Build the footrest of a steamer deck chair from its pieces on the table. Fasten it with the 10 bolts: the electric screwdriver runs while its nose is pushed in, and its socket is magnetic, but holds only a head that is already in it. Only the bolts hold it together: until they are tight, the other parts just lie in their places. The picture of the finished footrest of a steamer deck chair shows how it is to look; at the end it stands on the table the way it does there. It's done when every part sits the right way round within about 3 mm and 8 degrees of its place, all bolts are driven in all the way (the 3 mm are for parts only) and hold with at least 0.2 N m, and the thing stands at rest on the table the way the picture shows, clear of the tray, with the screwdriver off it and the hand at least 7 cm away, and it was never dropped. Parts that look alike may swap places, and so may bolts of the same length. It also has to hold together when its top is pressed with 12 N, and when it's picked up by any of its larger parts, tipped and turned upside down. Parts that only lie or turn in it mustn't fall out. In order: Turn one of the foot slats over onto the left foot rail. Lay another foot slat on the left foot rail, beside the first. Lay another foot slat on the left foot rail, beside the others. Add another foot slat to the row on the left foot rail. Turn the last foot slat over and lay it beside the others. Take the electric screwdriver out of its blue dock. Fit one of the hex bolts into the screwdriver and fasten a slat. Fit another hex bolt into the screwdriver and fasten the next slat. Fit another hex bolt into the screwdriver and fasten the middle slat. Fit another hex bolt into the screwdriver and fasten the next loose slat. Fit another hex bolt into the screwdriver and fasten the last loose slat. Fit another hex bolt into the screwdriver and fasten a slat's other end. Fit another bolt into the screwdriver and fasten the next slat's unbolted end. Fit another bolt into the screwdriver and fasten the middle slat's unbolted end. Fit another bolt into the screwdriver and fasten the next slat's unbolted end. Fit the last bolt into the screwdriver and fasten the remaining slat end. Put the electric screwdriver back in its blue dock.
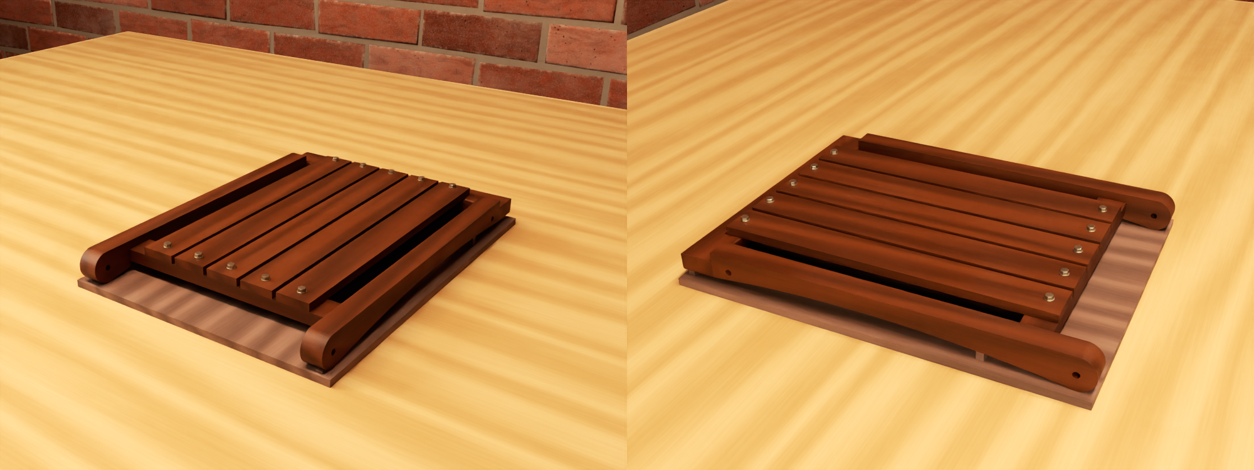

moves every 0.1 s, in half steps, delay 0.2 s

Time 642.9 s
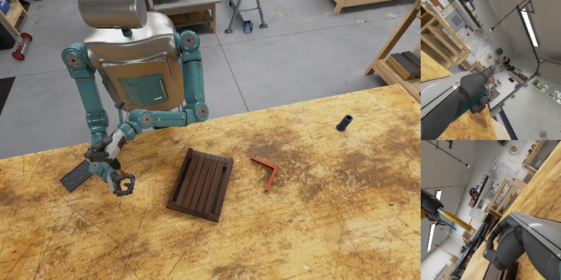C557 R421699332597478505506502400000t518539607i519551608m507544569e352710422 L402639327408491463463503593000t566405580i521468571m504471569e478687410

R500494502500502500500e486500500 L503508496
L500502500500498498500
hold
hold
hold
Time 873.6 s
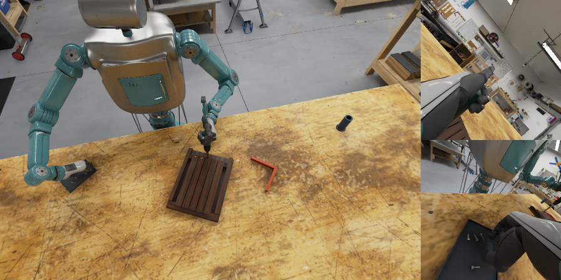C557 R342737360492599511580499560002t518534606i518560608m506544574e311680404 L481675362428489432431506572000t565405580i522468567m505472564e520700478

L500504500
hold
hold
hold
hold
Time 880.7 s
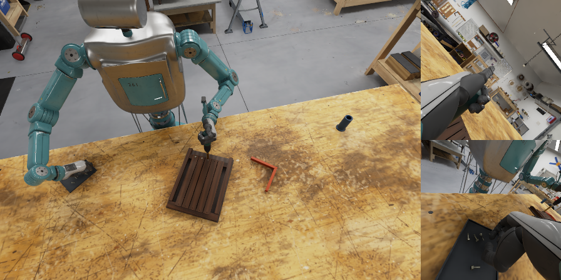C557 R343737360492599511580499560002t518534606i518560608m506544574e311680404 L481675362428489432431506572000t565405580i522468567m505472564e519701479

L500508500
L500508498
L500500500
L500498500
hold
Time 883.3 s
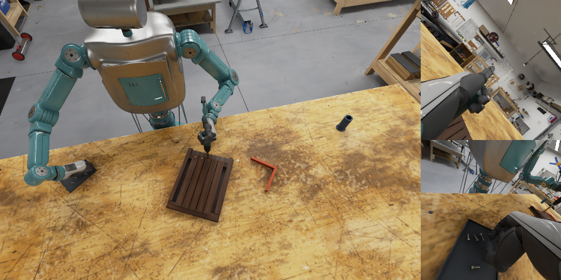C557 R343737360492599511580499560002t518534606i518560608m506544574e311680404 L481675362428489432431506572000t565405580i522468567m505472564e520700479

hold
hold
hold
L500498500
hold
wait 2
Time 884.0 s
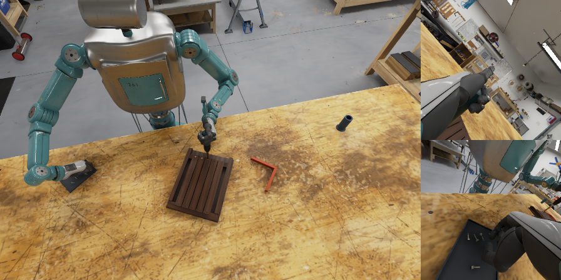C557 R342737360492599511580499560002t518534606i518560608m506544574e311680404 L481675362428489432431506572000t565405580i522468567m505472564e520700478

hold
hold
hold
hold
hold
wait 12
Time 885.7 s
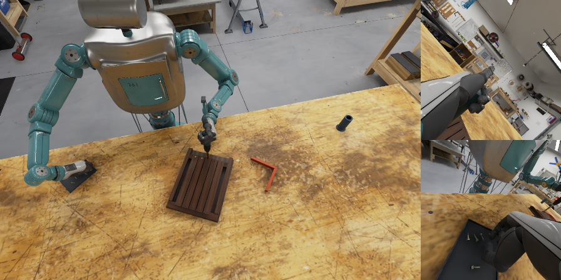C557 R343737360492599511580499560002t518534606i518560608m506544574e311680404 L481675362428489432431506572000t565405580i522468567m505472564e520700479

hold
hold
hold
hold
hold
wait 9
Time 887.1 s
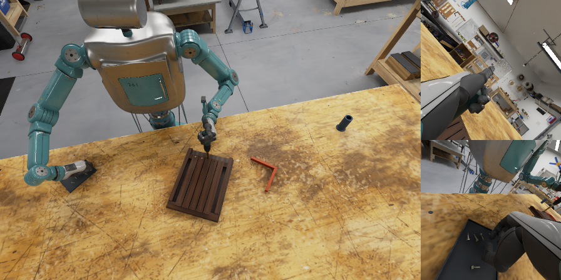C557 R343737360492599511580499560002t518534606i518560608m506544574e311680404 L481675362428489432431506572000t565405580i522468567m505472564e520700478

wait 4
L502500500
hold
L500502500
L500504500
L500506500
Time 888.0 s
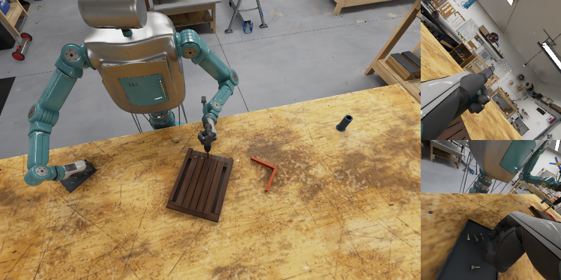C557 R343737360492599511580499560002t518534606i518560608m506544574e311680404 L481675362428489432431506572000t565405580i522468567m505472564e520700479

L500508500
L500510500
hold
hold
L500498500
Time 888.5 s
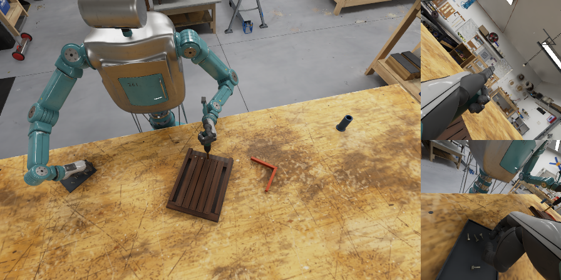C557 R342737360492599511580499560002t518534606i518560608m506544574e311680404 L481676362428489432431507572000t565405580i522468567m505472565e519701479

hold
hold
hold
hold
hold
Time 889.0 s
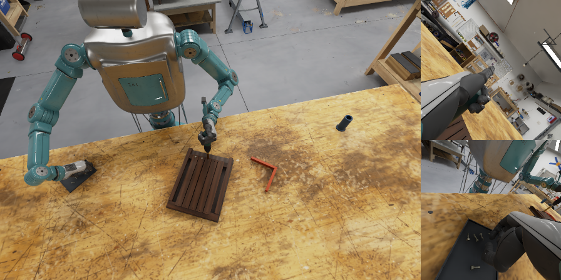C557 R343737360492599511580499560002t518534606i518560608m506544574e311680404 L481676362428489432431506572000t565405580i522468567m505472564e519701479

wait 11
L500500500
L500504500
L500508500
L500512500
L500514500
L500514500
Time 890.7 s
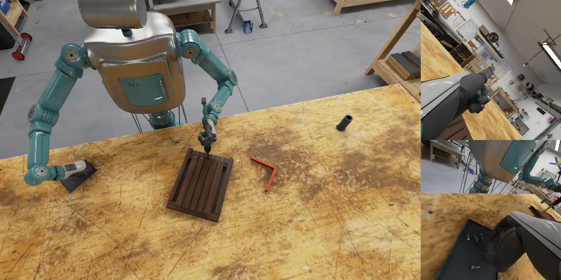C557 R343737360492599511580499560002t518534606i518560608m506544574e311680404 L481677362428489432431506572000t565405580i522468567m505472564e518702479

L500516500
hold
hold
hold
hold
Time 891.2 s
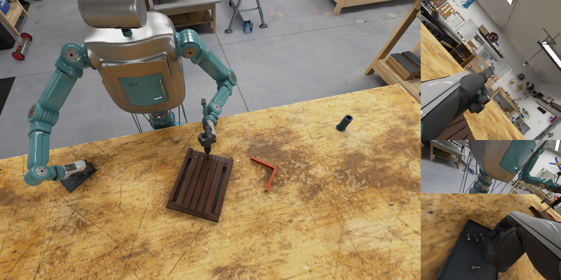C557 R342737360492599511580499560002t518534606i518560608m506544574e311680404 L481679362427490432431507572000t565405580i522468567m505472565e518702480

hold
R500500500 L502510498
R499500504
R499502508500498500500
R496502510 L500510500
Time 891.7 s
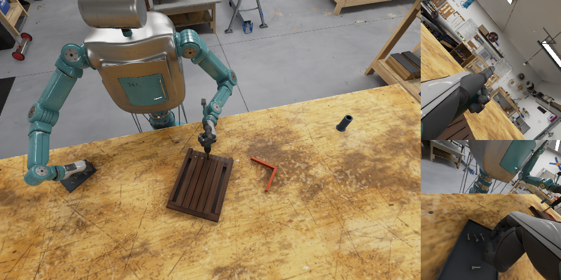C557 R342737361492599511580499560002t518534606i518560608m506544574e311680404 L481679362427490432431507572000t565405580i522468567m505472565e518702480

R496502512502498500500 L500512500
R496502512502498502500
R498502510
R499504506500498500500 L502510498
R502508502 L502510498499498504500
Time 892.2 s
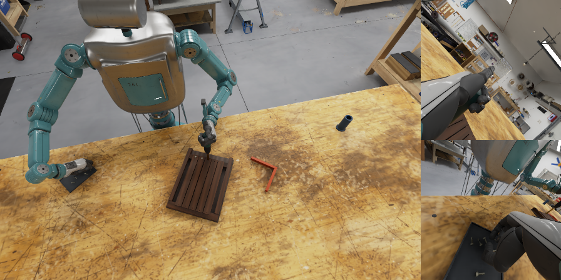C557 R341737364491599512579500561002t518534606i518560608m506544574e309680406 L481679362427491432431507572000t565405580i522468567m505472565e518702480

R502508500
R500508500
L502512498
hold
hold
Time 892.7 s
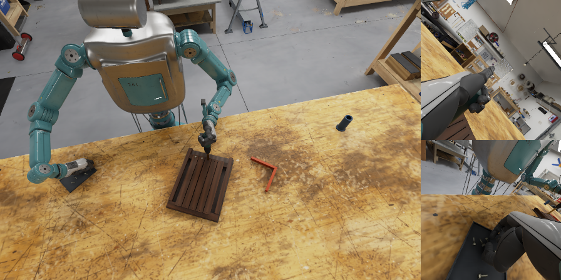C557 R341739364492599512579499562002t518534606i518559608m506544574e309681406 L481679362428490431431507572000t565405580i522468567m505472565e517702480

hold
hold
Ri499500500
hold
R502502498
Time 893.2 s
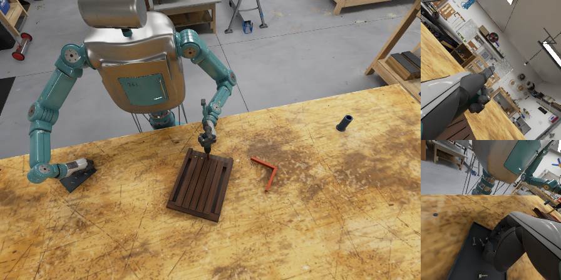C557 R341739364492599512579499562002t518534606i518559608m506544574e309681406 L481679362428490431431507572000t565405580i522468567m505472565e517702480

hold
Rt500503500i501496500
R500502500t500504500i501495500 L500510500
Rt500504500 L500512500
Ri500495500
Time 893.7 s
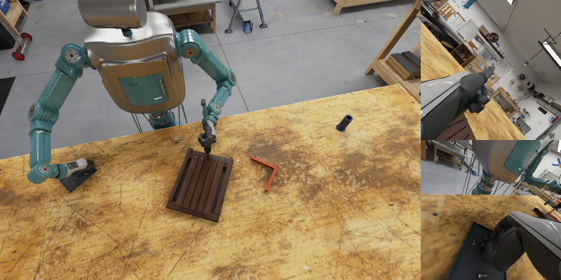C557 R342739364492599512579499562000t518537606i519556608m506544574e310681406 L481680362428490431431507572000t565405580i522468567m505472565e517702480

Ri500496500
Rt500503500 L502510498
R500502500t500501500i500499500
Rt500501499i500498499m500500499 L502510498
Rt500501498i501497498m500500497
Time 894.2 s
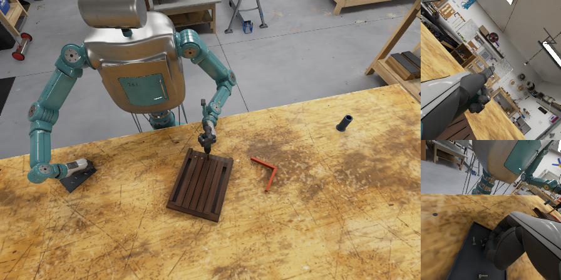C557 R341739364492599512579499562000t518539607i519553608m506544574e309681406 L481680362428490431431507572000t565405580i522468567m505472565e517702480

Rt500502498i501496498m500500497
R500502498m500500497 L500512498
Rm500500497
R500504498m500500497
Rm500500497 L502510498
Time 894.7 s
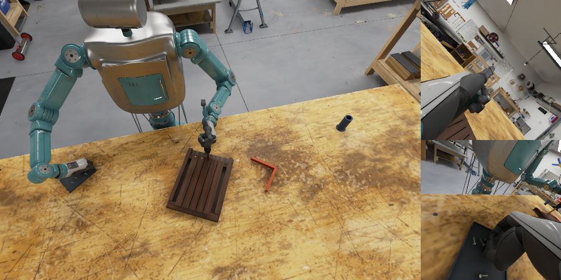C557 R341739364492599512579499562000t518539606i519552608m506544570e310681406 L481680362428490431431507572000t565405580i522468567m505472565e517702480

R500502500
hold
L500512498
hold
hold
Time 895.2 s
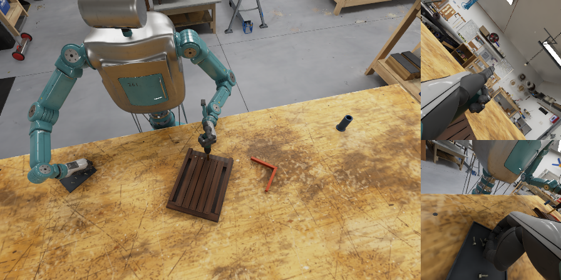C557 R341739364492599512579499562000t518539606i520552608m506544567e309681406 L481680362428490431430507572000t565405580i522468568m505471565e516703480

L502510498
hold
hold
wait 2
R500498498t501502500i500498499
R500488498
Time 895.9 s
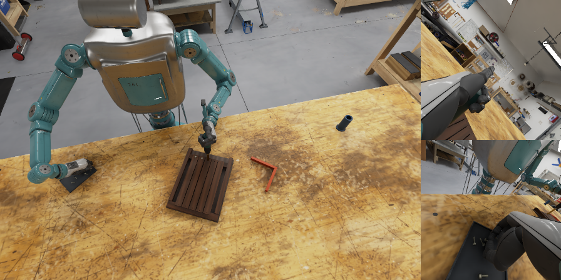C557 R341739364492599512579499562000t518539606i520552608m506544567e309681406 L481680362428490431431507572000t565405580i522468568m505471565e517702480

R500480498m500500501
R502478500
R502486500
Rt500501499m500500501
R500498498
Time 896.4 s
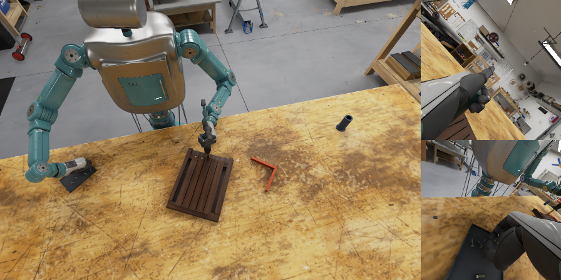C557 R342736364492599512579499562000t518539606i519552608m506544567e308680406 L481680362428490431431507572000t565405580i522468568m505471565e517702480

Rm500500501
Ri500499499m500500501 L502512500
hold
Rm500500501
L502510498
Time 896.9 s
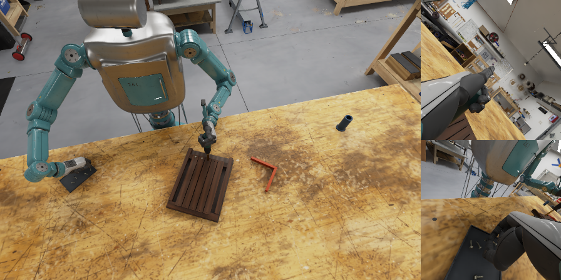C557 R342735364492599512579499562000t518539606i519552608m506543568e308679406 L481680362428490431431507572000t565405580i522468568m505471565e517702480

L502504498
L496498497500500502500
L478504488504500490500
L457516479510500477500
L446526473515500470500
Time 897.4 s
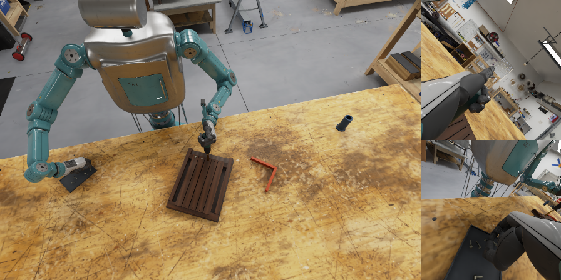C557 R342735364492599512579499562000t518539606i519552608m506543569e308679406 L479680361428494431431508572000t565405580i522468568m505471565e518702478

L445530475515500468500
L447532475515500468500
L451532478515502470500e507492444
L468516485509502481500
L485498493
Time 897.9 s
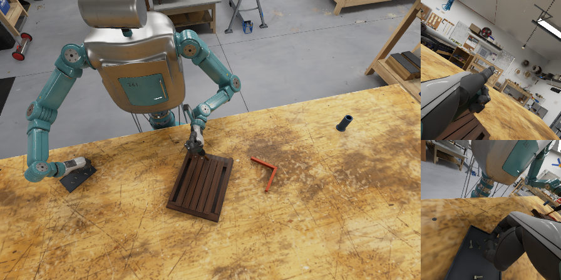C557 R342735364491599512579499562000t518539606i519552608m506543569e308679406 L465687355430524433435518574000t565405580i522468568m505471565e522699464

L496492499500500500500
hold
L500496500
hold
hold
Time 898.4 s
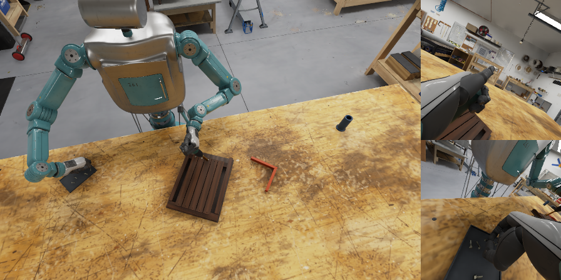C557 R342735364492599512579499562000t518539606i519552608m506543569e308679406 L463687354431526433435519574000t565404580i522468567m505471565e521699461

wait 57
Ri500498499
hold
Rt499501500
hold
hold
R500496500 L498492500
R500492500t500501500 L494484499
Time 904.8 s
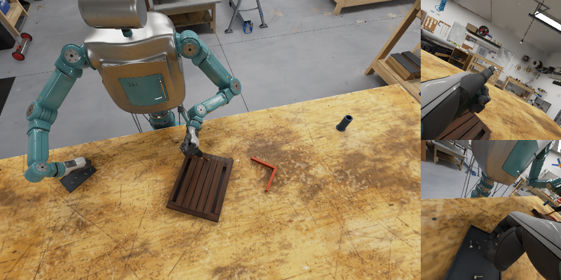C557 R342735364492599512579499562000t518539606i519552608m506543569e308679406 L463687354431526433435519574000t565404580i522468567m505471565e521699461

R507486497504504499500 L488474496e508490479
R517480497507508497500 L485468495502502500500
R527476494511510498500e513494484 L479466494502506502500
R536474492515514496500e516490476 L472468495502510502500
R547476487519520493500 L470472497501510504500
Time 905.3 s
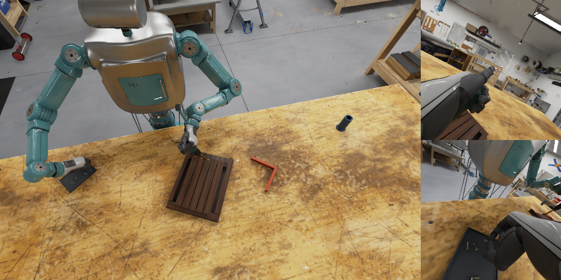C557 R344732364493599515581496558000t517539606i519552608m506543569e310679404 L460682353430525434436518575000t565404580i522468567m505471565e522698456

R555478487522524491500 L470476499501512506500
R557478487524524492500 L468476499501512506500
R555480487524524492500 L468476499501512506500
R553482486524524492500 L466478498501512506500e498492475
R553484488524524492500 L466478498499512506500
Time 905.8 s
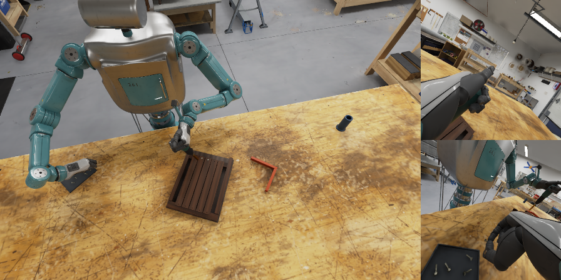C557 R358725361504594534590482540000t517539606i519552608m506543569e318679398 L452674353422521441443514581000t565404580i522468567m505471565e521697449

R550484490524524490500 L468478499499512506500
R546484489524524490500 L468480499501512504500
R544486489524522490500 L468478497501512504500
R546486491524522490500 L468478499501512504500e498490473
R544486493524524490500 L467478501501514506500
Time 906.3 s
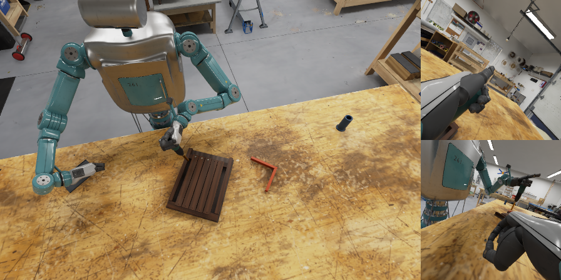C557 R372720358521583552594468514000t517539606i519552608m506543569e327681394 L442669353415515450451511587000t565404580i522468567m505471565e518695443

R542488493524524490500 L467478501499512506500
R542490493524524488500 L468480499499512504500e494492475
R541490495524524488500t501501499 L468480499499512504500
R539490494524522490500 L468480499501512504500e494488473
R535492496524522490500 L465478500501514506500
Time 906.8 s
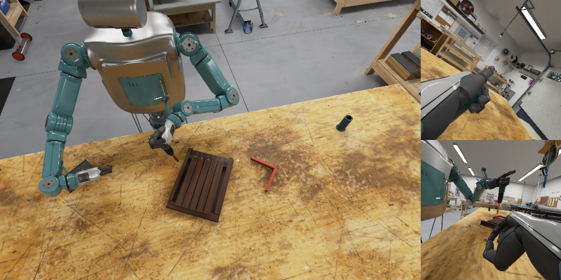C557 R384716356541567562590458486000t517539606i519552608m506543569e331685395 L433663353409510460461509592000t565404580i522468567m505471565e516694437

R535492496524522488500 L465478500499514506500
R535492498524522488500 L466480498499512504500e492488472
R535490498524522488500 L468478499499512504500
R533492497524522488500 L468478499499512504500
R533492497524522488500 L466480498499512504500
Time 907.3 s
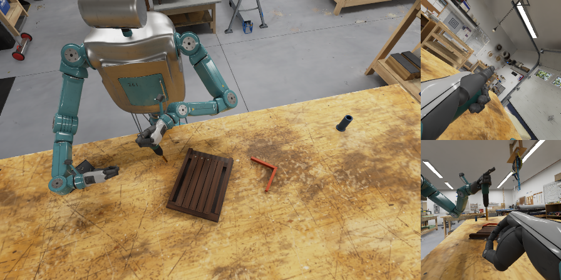C557 R394713355560547565580456459000t518539606i519552608m506543569e332691400 L424658353404504471471507596000t565404580i522468567m505471565e513691430

R531494499526522488500 L465480500501514504500
R531494499526522488500 L465478500499514504500
R531494499526522488500 L465478500499512504500e490482474
R530496501526522488500 L466480498499512504500
R528496503524520488500 L465480500499512504500
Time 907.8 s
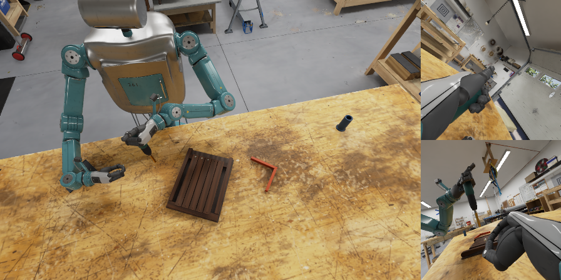C557 R403710354576525560564461434000t518539606i519552608m506543569e333698408 L415652353402498483483507598000t565404580i522468567m505471565e509688423

R526496500524520488500 L468482499499512504500
R526496500526522488500e498524536 L467480501499514504500
R526498502528522488500 L467482501499514504500
R526498504526520490500 L467484501500512502500
R526496502526520488500 L471488501500510502500
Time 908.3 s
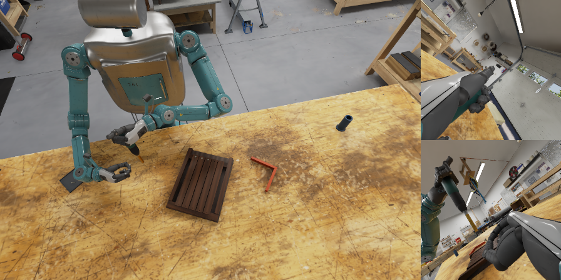C557 R411708354588503547546473416000t518539606i519551608m506543569e334705418 L406647354400493495494507600000t565404580i522468567m505471565e506684417

R524494502526520488500 L478494500500508502500
R522492504522518489500 L486500500
R518488503517514493500 L494502499
R514486502515510494500
R510488502511508496500
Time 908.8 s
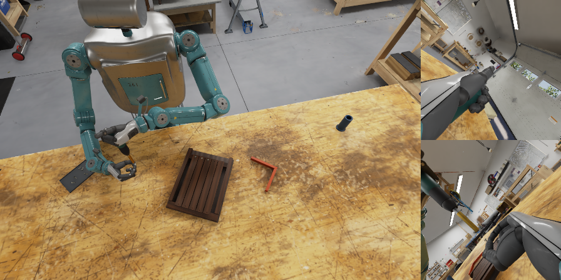C557 R418706354594485530529489405000t518539606i519551608m506543569e335710427 L400645354400490502501507600000t565404580i522468567m505471565e503682414

R506488503
R502490502502502498500
R500496500
hold
hold
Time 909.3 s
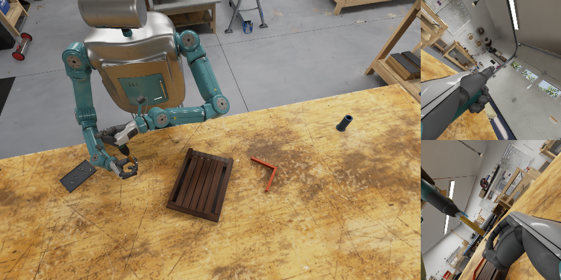C557 R419703354595480524524495403000t518539606i519551608m506543569e335710429 L400646354400490502501507600000t565404580i522468567m505471565e503682414

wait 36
Ri500499499
Rt499502499
hold
hold
Rt500501500
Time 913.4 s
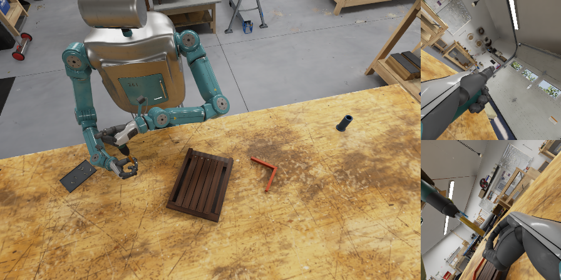C557 R419703354595480524524495403000t518539606i519552608m506543569e335710429 L400646354400490502501507600000t565404580i522468567m505471565e503682414

hold
hold
hold
hold
hold
